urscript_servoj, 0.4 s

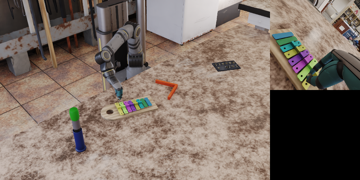R joints 42 15 -26 86 43 65 -69, 353 -362 61, 2 5 -100, 98 -17 2, 0, tips 12 30 104, 13 48 106, 5 37 60. Torso joints 260. Base. Camera 1356 -1071 967, -63 52 -58, 65 76 -3
servoj([0.7317, 0.2655, -0.4524, 1.5036, 0.7549, 1.1346, -1.2003])
rq_move(255)
set_thumb([0.012, 0.030, 0.104])
set_index([0.013, 0.048, 0.106])
set_middle([0.005, 0.037, 0.060])
set_torso([0.260])
set_base([0.000, 0.000, 0.0000])

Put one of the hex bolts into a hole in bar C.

servoj([0.7457, 0.2876, -0.4559, 1.4903, 0.7684, 1.1292, -1.2087])
set_thumb([0.013, 0.031, 0.104])
set_index([0.014, 0.046, 0.105])
set_middle([0.005, 0.037, 0.061])
